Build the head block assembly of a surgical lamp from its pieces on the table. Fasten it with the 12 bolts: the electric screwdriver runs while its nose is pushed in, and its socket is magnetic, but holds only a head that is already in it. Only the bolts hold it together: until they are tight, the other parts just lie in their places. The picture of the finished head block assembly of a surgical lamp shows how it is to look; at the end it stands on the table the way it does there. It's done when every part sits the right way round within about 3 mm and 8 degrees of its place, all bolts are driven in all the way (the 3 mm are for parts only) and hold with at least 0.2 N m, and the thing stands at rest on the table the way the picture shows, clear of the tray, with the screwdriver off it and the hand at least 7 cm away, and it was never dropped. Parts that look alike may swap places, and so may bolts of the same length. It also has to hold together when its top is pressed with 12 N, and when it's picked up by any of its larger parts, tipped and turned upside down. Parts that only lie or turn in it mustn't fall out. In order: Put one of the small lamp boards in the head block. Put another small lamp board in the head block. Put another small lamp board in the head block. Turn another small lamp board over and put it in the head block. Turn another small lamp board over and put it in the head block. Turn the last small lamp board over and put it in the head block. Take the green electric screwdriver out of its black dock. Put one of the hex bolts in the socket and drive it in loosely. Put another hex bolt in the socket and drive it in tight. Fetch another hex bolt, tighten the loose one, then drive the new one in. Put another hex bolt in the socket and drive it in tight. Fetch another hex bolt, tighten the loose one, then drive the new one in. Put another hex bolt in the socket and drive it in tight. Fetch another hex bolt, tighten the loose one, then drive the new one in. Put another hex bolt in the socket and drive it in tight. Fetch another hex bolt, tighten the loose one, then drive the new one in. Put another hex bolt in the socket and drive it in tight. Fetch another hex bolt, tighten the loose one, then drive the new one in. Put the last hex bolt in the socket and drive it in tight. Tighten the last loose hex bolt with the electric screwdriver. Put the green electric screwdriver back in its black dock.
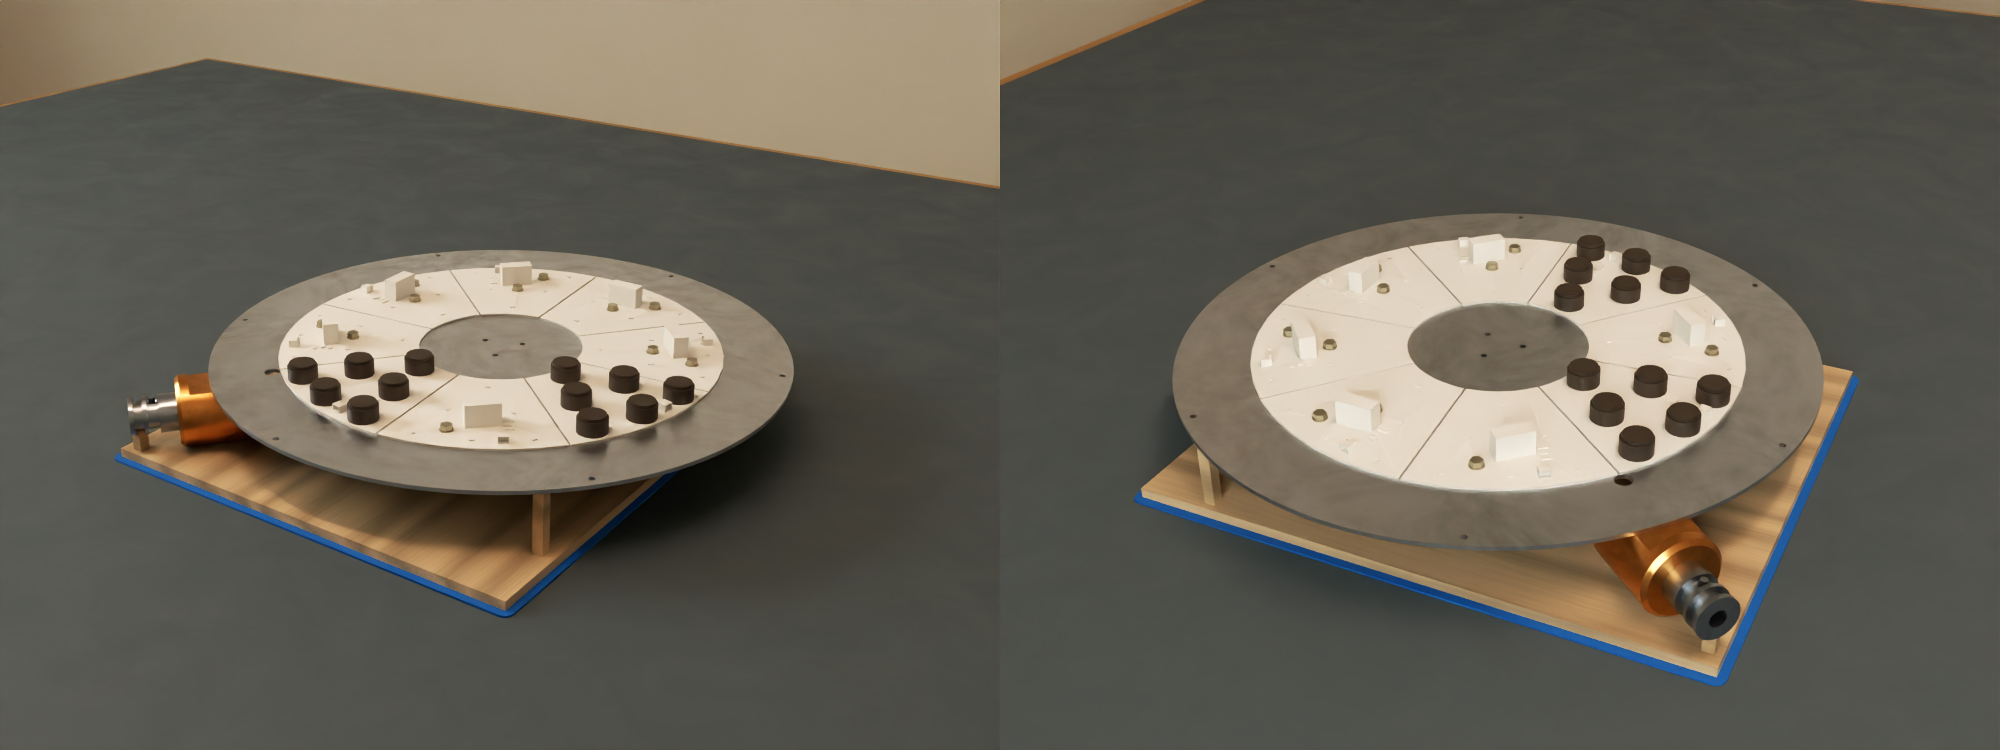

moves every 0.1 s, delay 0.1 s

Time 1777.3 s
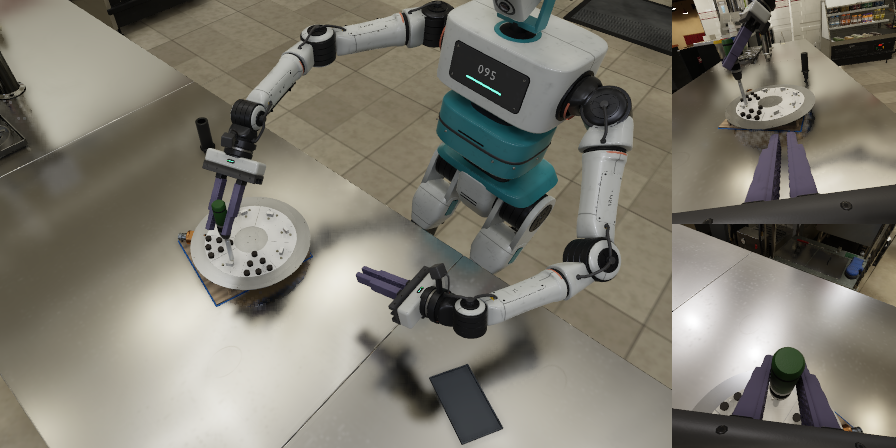C549 R435705424473571435407499538030e490652534 L516717405429534561565500576010e632691397

hold
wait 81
R500500500
R500502500
R500503500
R500502500
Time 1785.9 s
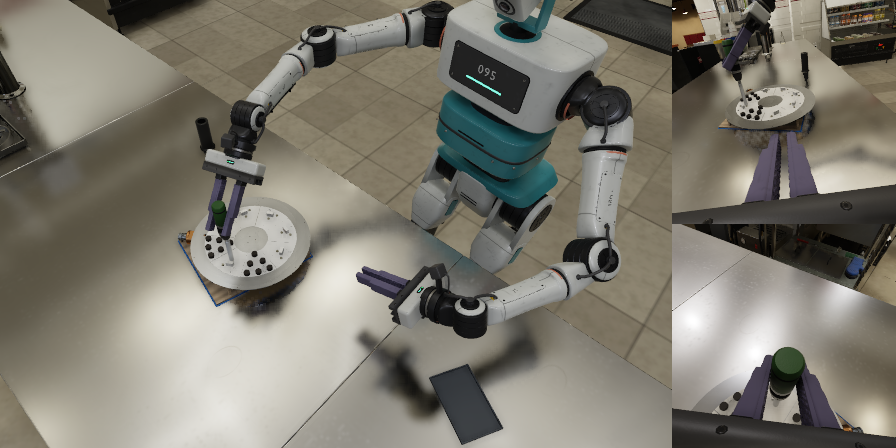C549 R435706424473571435407499538030e490652533 L516717405429535561565500576010e632691397

hold
R501500500
hold
R500501501
hold
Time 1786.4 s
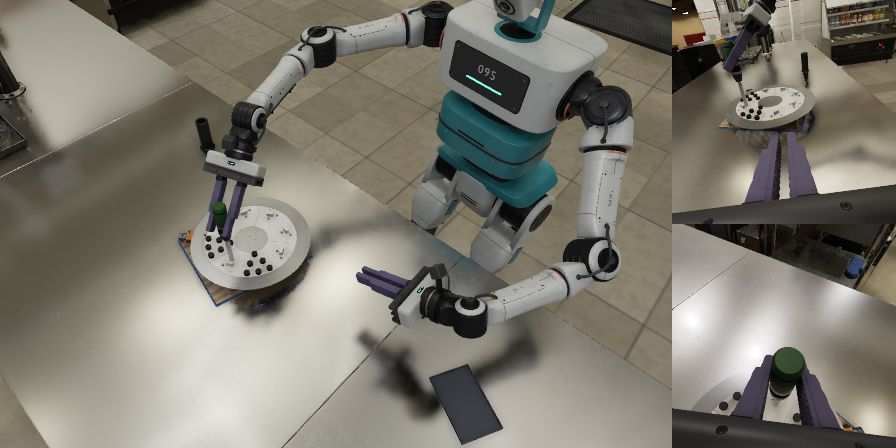C549 R435706424473571435407499538030e490653533 L516717405429534561565500576010e632691397

R500502500
R500503500
R500505500
R500507500
R500508500
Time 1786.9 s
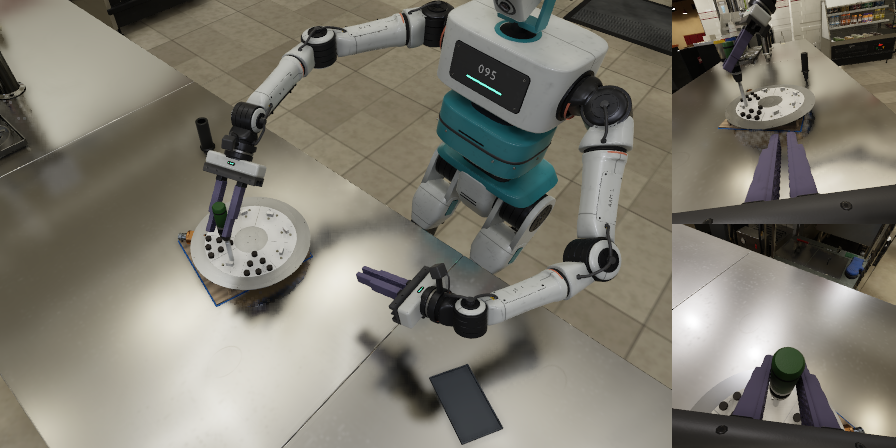C549 R435706424473571435407499538030e490653533 L516716405429534561565500576010e632691397

R500508500
R500508500
hold
hold
hold
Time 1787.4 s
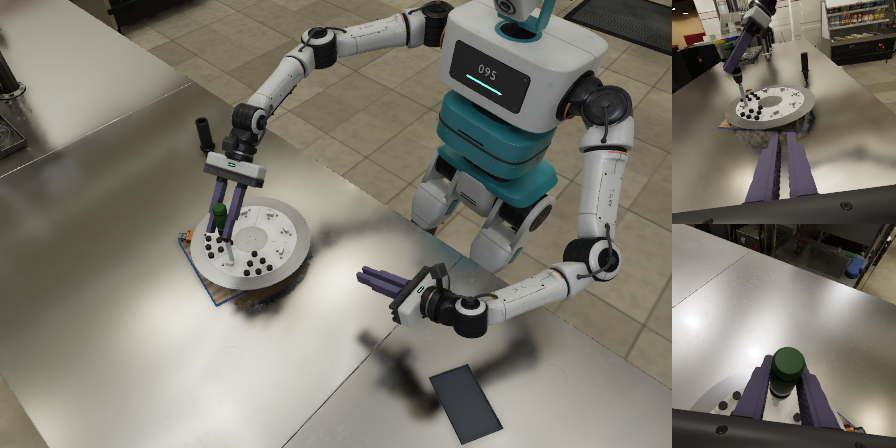C549 R435707424473571435407499538030e490653533 L516716405429534561565500576010e632691397

hold
hold
hold
R500506500
hold
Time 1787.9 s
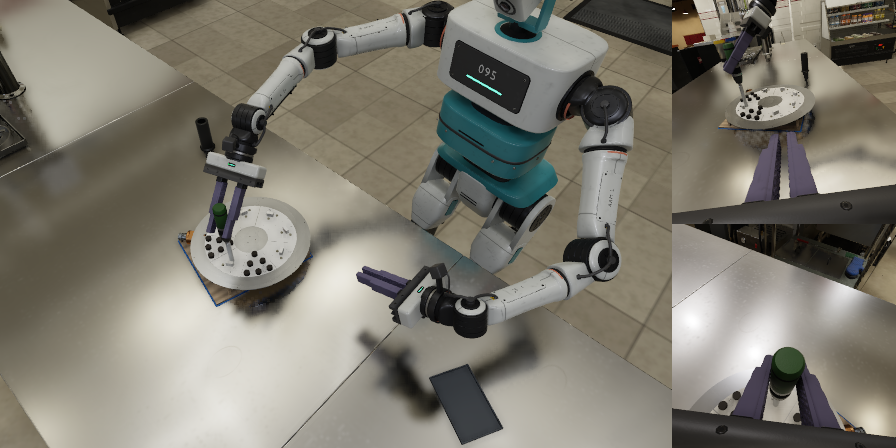C549 R435707424473571435407499537030e490653533 L516716405429534561565500576010e632691397

hold
hold
hold
hold
hold
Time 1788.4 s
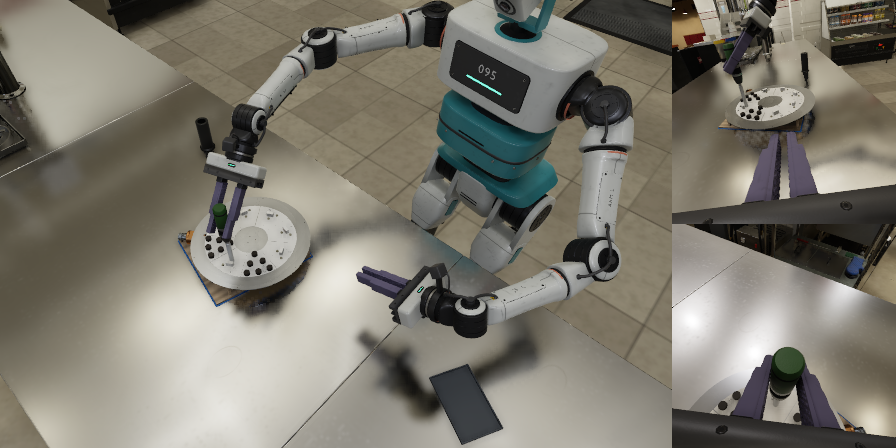C549 R435707424473571435407499538030e490653533 L516716405429534561565500576010e632691397

hold
hold
hold
hold
hold
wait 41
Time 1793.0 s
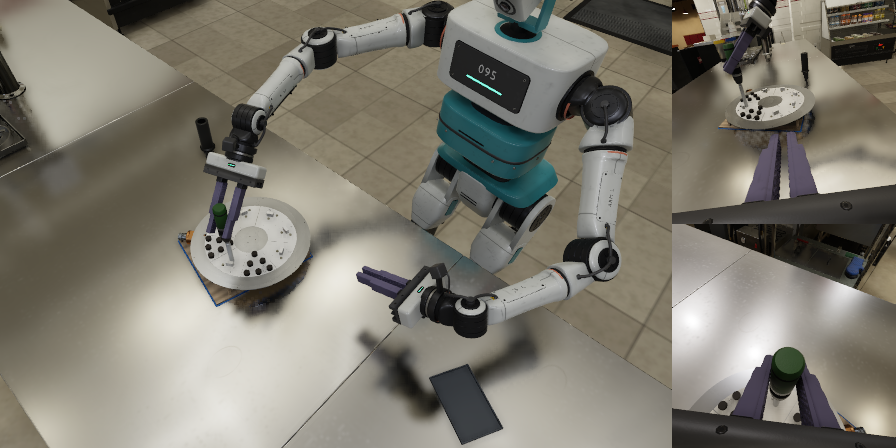C549 R435707424473571435407499538030e490653533 L516716405429534561565500576010e632691397

hold
hold
hold
hold
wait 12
R500499500
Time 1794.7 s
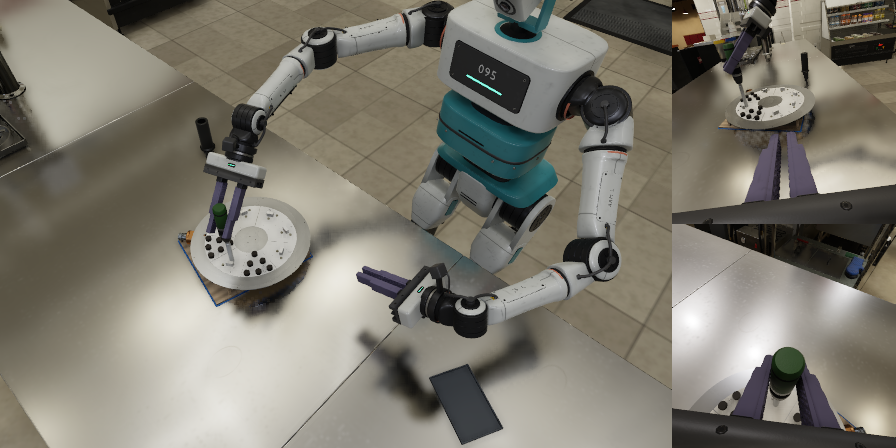C549 R435707424473571435407499538030e490653533 L516716405429534561565500576010e632691397

R499490501
R498478504500501500500
R497464509500502500500
R494471523501504500500
R487485538500507500500
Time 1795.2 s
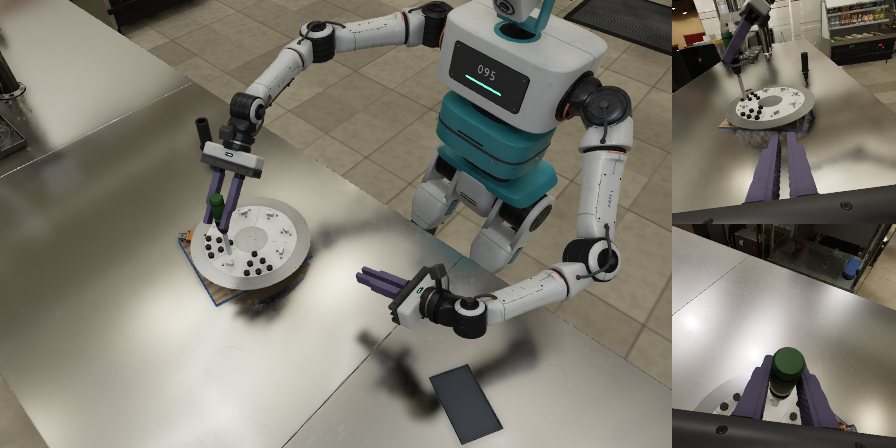C549 R434699426472571435408499539030e490649536 L516716405429534561565500576010e632691397

R484491546499509500500
R484492549500509500500
R483492549500509499500
R482494549500509499500
R482493548500509500500e504493534
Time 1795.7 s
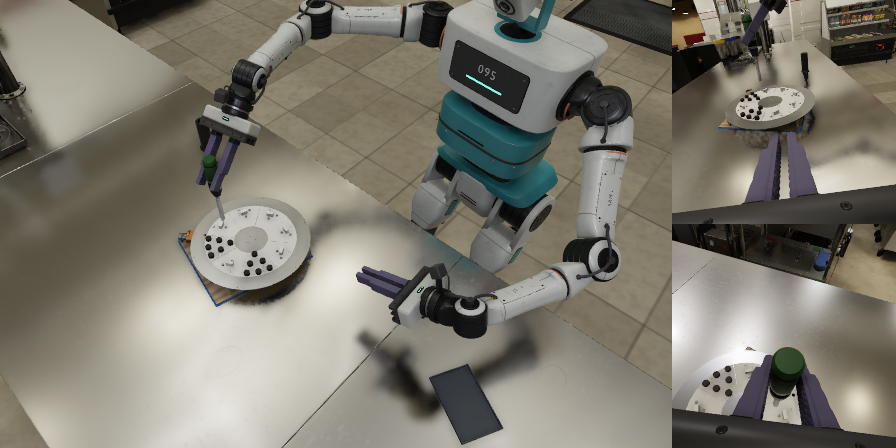C549 R426693451462571440416499554030e488645557 L516716405429534561565500576010e632691397

R483492548500509500500
R483492548501510500500
R483493549501510500500
R483493549500509500500
R482493549500509500500
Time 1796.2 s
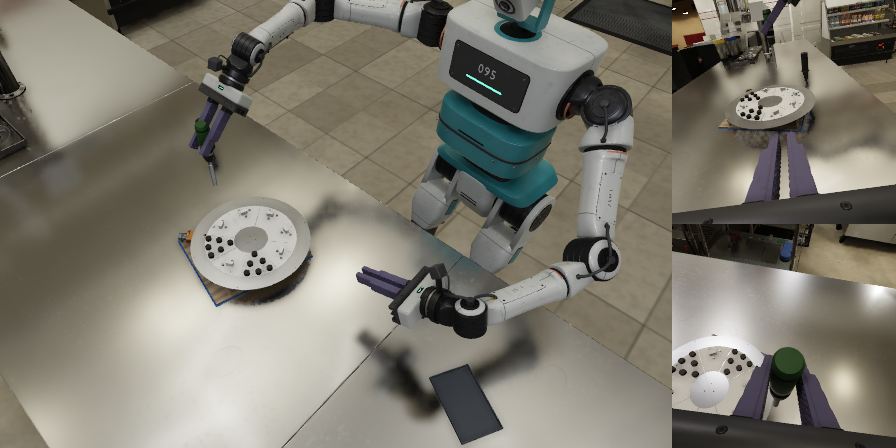C549 R416689478451571449427499568030e492643575 L516717405429534561565500576010e632691397

R483493549500509500500
R483493549500510500500
R483493549500510500500
R483493548500510500500
R483493549500509500500
